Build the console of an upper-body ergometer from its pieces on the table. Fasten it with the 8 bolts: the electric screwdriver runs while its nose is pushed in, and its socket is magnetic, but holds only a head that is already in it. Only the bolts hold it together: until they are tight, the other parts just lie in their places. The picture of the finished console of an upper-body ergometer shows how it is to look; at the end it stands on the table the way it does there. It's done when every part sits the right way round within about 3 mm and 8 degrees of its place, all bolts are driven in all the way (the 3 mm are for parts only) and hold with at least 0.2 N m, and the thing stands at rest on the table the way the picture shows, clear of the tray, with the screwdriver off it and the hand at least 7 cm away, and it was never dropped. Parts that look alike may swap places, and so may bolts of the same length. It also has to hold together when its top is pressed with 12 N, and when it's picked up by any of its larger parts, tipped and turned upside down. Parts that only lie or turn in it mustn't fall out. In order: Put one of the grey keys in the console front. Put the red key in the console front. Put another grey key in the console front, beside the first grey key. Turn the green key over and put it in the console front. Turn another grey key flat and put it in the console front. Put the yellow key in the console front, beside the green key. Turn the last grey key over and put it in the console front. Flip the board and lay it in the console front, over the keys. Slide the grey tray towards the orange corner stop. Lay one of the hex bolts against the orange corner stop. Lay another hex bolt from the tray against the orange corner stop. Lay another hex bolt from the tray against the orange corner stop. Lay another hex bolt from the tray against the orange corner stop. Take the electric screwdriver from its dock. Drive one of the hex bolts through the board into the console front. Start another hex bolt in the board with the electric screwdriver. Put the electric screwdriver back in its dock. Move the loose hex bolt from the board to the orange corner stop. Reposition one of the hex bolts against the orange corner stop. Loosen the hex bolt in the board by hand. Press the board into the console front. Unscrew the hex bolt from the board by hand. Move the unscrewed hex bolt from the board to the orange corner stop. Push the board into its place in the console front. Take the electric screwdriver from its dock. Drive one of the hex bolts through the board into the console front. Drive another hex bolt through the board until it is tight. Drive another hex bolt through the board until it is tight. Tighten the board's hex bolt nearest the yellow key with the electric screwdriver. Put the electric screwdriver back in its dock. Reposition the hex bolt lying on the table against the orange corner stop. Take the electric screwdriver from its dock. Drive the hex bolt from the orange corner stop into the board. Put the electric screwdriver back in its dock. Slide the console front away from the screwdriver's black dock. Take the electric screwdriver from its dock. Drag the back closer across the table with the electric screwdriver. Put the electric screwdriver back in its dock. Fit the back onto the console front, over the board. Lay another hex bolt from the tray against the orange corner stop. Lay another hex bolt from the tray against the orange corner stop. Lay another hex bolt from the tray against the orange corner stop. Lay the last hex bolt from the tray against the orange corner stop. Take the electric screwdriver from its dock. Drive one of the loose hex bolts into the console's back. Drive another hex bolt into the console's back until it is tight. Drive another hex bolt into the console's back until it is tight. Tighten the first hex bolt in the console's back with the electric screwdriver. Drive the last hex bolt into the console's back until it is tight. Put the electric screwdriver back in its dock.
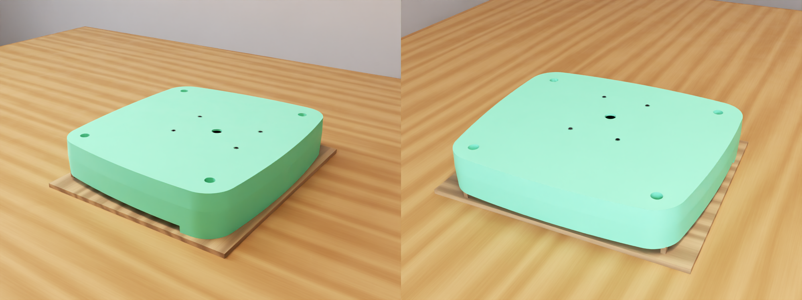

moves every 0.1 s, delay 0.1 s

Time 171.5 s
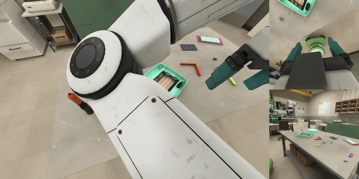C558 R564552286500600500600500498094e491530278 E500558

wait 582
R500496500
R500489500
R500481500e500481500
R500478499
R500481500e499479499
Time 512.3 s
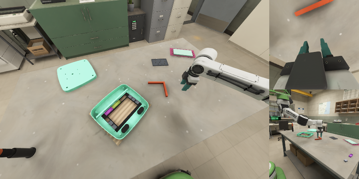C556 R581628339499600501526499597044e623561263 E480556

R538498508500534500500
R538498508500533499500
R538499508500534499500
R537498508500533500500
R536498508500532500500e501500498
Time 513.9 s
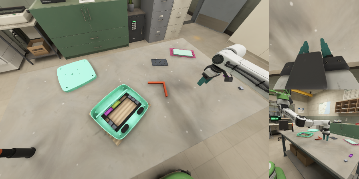C556 R613627345500600500593500536044e626563260 E480556

B501474500
B501467500
B501461501
B502455501
B502450500
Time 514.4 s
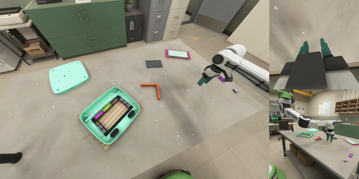C557 R621629355500600500593500538044e633565269 E480556

B502446500
B502444500
B502443500
B502443500
B502444500
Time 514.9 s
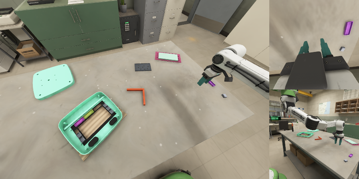C556 R621626351500600500593500536044e630561265 E480556

B502447501
B502451501
B502456500
B501462500
B501469500
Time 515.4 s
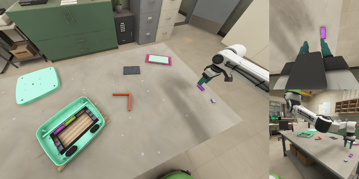C556 R622626351500600500593500537044e635562266 E480556

B501476500
B501484500
hold
hold
hold
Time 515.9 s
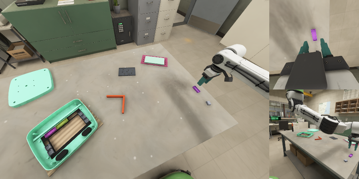C556 R618626346500600500594500535044e630562261 E480556

hold
hold
hold
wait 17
R500500500500500500466
R501505500
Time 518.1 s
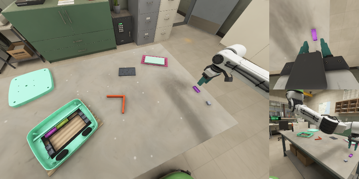C556 R618626347500600500594500535044e630562261 E480556

R502511500
R503515500
R504515501500501500500
R504515501
R504515501
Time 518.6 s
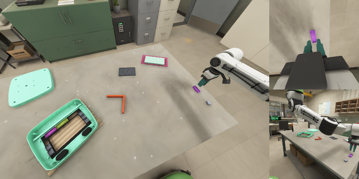C556 R620631347500600500594500535016e629564261 E480556

R503515501
R502515500500501500500
R501515500
R502515500
R501513500
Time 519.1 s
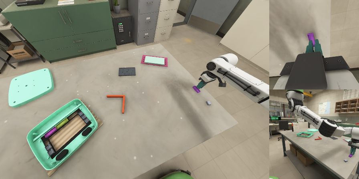C556 R621639347499600500594501534009e626568262 E480556

R501511500
R500507501e499500502
hold
R500500500
hold
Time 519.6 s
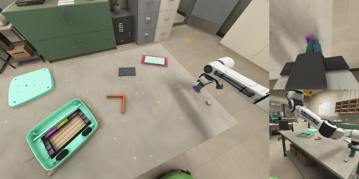C556 R621644347499600500594500534009e625569263 E480556

hold
R500499500500500500491
hold
hold
R500500500
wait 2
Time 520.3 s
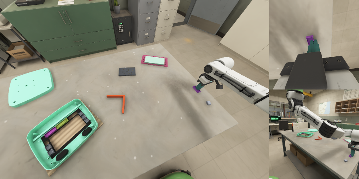C556 R621644347499600500594500534000e625569263 E480556

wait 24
R500494500
R499483499
R492473498500501500500
R480470495500504499500
R468475492500506499500e504497496
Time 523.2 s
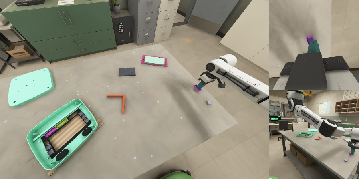C556 R619637347500600500595500533000e627567261 E480556

R459484489500507499500
R454490488499508500500
R451493488499509500500e493509503
R451493488500509499500
R451494487500508499500
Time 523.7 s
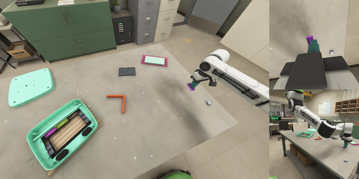C556 R597629342501600500598499519000e626570261 E480556

R450495487499508500500
R450496487499509500500e485511511
R449497486500509499500e486508513
R449497485500509499500e489499517
R450498485500508499500e487499518
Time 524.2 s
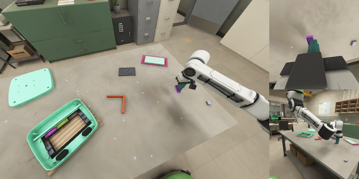C556 R570627335503600500600497503000e619575267 E480556

R451498487500508499500e486496521
R451499487499509500500e484495524
R452498488499509500500e483491527
R452499488500509500500e480492527
R451500488500508499500
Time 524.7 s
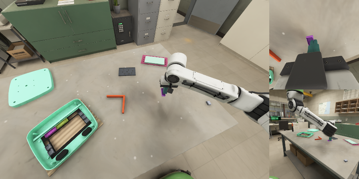C556 R547626329504600498599496489000e612572277 E480556

R450500488500508499500e470498525
R450500488500509500500e469494526
R452500488500509500500
R451501488500509499500e462506519
R451500488501508499500e461498522
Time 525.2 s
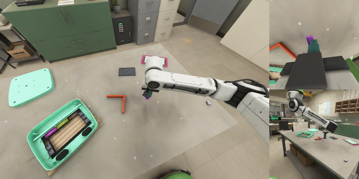C556 R519627323506600497596494472000e593572292 E480556

R451500487501508499500e462491522
R452500487500509499500
R452500487500509499500e456502512
R451500486500508500500
R450497488501508500500
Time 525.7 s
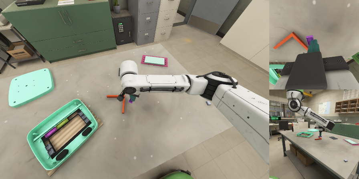C556 R496627317508600497591492459000e575571300 E480556

R450497488501509499500e452500506
R451498488501509499500
R452498488501508500500
R452498487500508500500e453496498
R452498487500509499500
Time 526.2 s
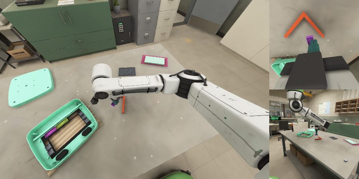C556 R468626310509600496582491444000e545570303 E480556

R453498488501508499500
R459499489501507500500
R470499492501505500500e470494495
R482499495500503500500
hold
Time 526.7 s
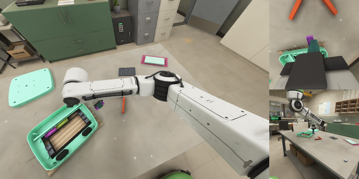C556 R447626305510599496575489434000e526568300 E480556

R499500499500501501500
R500500499
hold
hold
B501506500
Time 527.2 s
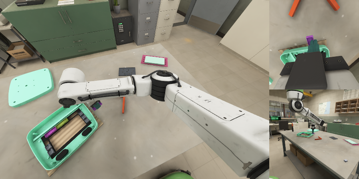C556 R446625305509599495574490433000e526568300 E480556

B502517500
B504530500
B505541499
B506549499
B507553500
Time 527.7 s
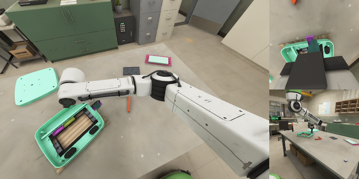C556 R444624301509599495575490435000e524567297 E480556

B506552500
B506548500
B505540500
B503528500
B502514500
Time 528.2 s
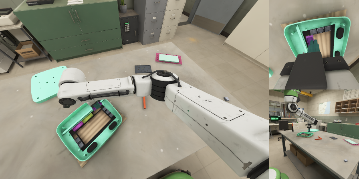C556 R445628301510599496575490434000e524570297 E480556

hold
hold
hold
hold
hold
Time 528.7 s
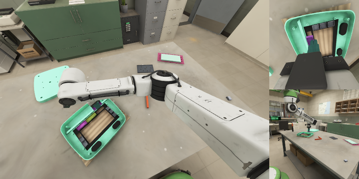C556 R451630307510599496575490435000e531572303 E480556

hold
hold
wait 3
R500501500
R499509499
R499518498
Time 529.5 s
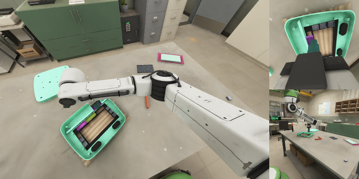C556 R451631307509599495575490435000e531573303 E480556

R499521498
R500519500
R500512500
hold
hold
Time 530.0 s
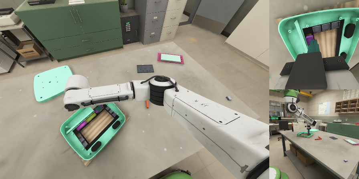C556 R451639306510599496575490435000e530576300 E480556

hold
hold
hold
hold
hold
hold
hold
R500500500
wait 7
R500502500500500499500
R499504500499500498500
R499506500499500497500
R499505501499500497500
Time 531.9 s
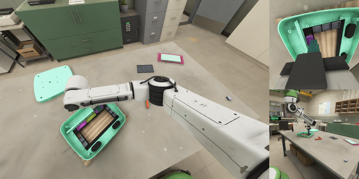C556 R450640306511599495575488435000e529576300 E480556

R500505500499499498500
R500505501499499498500
R501505500
R500504500500500499500
R501503500
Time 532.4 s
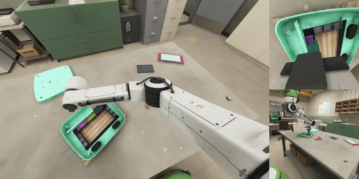C556 R450643307515599493575484436000e526576298 E480556

R500503500
R501502501
R500502500e500498501
R500500500
hold
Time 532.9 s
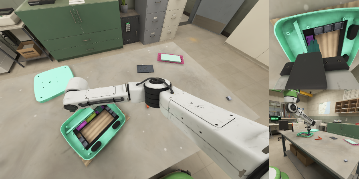C556 R450644307515599493575484436000e526576299 E480556

hold
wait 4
R499499500
R498499500
R498499500
R498500500
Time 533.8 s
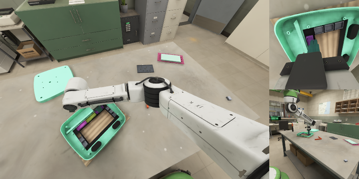C556 R450644307515599493575484436000e525576298 E480556

R498500500
R498500500
R498501500501500502500
R499501500501500503500
R499502500501501503500
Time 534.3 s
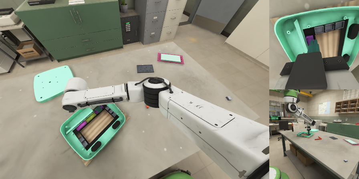C556 R449644307514599494575486436000e526576298 E480556

R499502500501501503500
R500502500502500504500
R500502500502500505500
R500502500501500504500
R500502500501500504500
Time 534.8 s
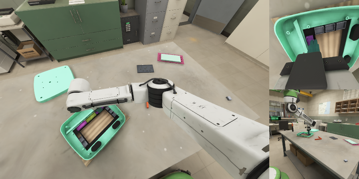C556 R450645307508600496576491435000e530578299 E480556

R500502500502501504500
R501502500502501504500
hold
hold
R500501500500500500500
